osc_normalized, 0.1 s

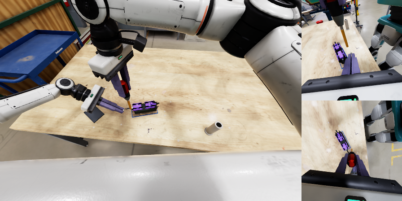R 400 91 283, 0 0 -100, -89 46 0, 30. L 401 144 122, -18 -81 -55, -97 24 -4, 2. Base. Head -2 56. Camera 141 -2 592, 56 -2 -83, -4 -100 0

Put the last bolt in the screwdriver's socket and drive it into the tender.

[0.000, 0.000, 0.000, 0.000, 0.000, 0.000, 0.68, -0.010, -0.066, -0.038, -0.080, 0.040, 0.021, 1.00, 0.000, 0.000, 0.000, 0.000, 0.000]
